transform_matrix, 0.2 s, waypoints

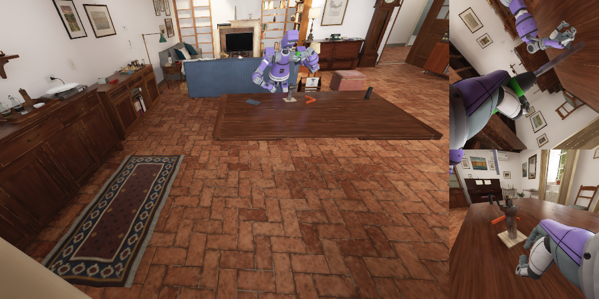R 621 -186 846, -34 49 -80, 69 71 14, 7, tips 18 30 106, 18 61 108, 6 44 74, -10 40 66. L 690 -14 1165, 93 -35 -11, 36 93 9, 0, tips 14 -39 123, 18 -47 124, 7 -40 76, -10 -39 73. Base. Camera 2657 -526 1571, -80 -9 -59, -7 100 -5
right matrix: -0.638 0.691 -0.340 0.621 0.506 0.709 0.491 -0.186 0.580 0.141 -0.802 0.846; gripper: 0.007; thumb: 0.018 0.030 0.106; index: 0.018 0.061 0.108; middle: 0.006 0.044 0.074; ring: -0.010 0.040 0.066
left matrix: -0.072 0.357 0.931 0.690 0.121 0.930 -0.347 -0.014 -0.990 0.088 -0.110 1.165; gripper: 0.000; thumb: 0.014 -0.039 0.123; index: 0.018 -0.047 0.124; middle: 0.007 -0.040 0.076; ring: -0.010 -0.039 0.073
base: 0.000 0.000 0.000

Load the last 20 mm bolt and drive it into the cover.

right matrix: -0.728 0.609 -0.315 0.612 0.497 0.785 0.370 -0.200 0.472 0.113 -0.874 0.841; gripper: 0.000; thumb: 0.020 0.046 0.098; index: 0.022 0.043 0.097; middle: 0.006 0.044 0.071; ring: -0.010 0.040 0.063
left matrix: -0.078 0.358 0.930 0.689 0.125 0.929 -0.347 -0.014 -0.989 0.089 -0.117 1.166; thumb: 0.022 -0.065 0.111; index: 0.022 -0.023 0.111; middle: 0.007 -0.041 0.071; ring: -0.010 -0.041 0.066
